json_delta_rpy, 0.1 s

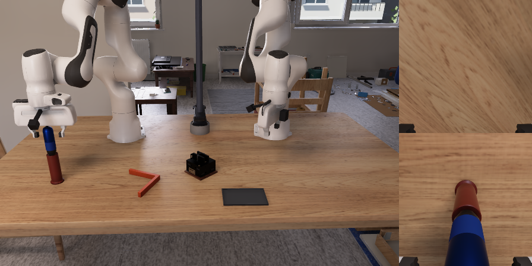R 465 -545 192, 4 0 -100, 0 -100 0, 74. L 401 260 170, 0 0 -100, -80 60 0, 80. Camera 1541 -49 631, -92 3 -38, 3 100 0

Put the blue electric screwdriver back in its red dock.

{"right": {"grip": 1.00}}
